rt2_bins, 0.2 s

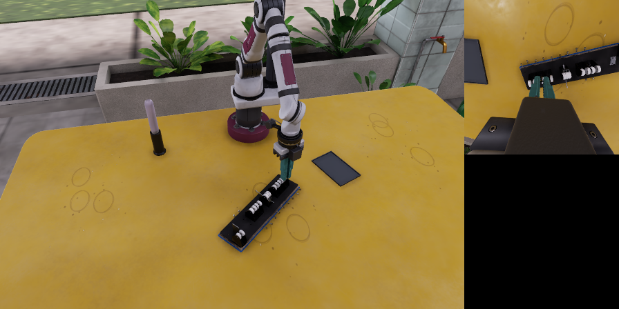R 374 36 107, -1 2 -100, 35 -93 -2, 6. Camera 1053 -237 860, -73 11 -68, 18 98 -2

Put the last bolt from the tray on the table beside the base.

0 134 93 120 128 128 151 239
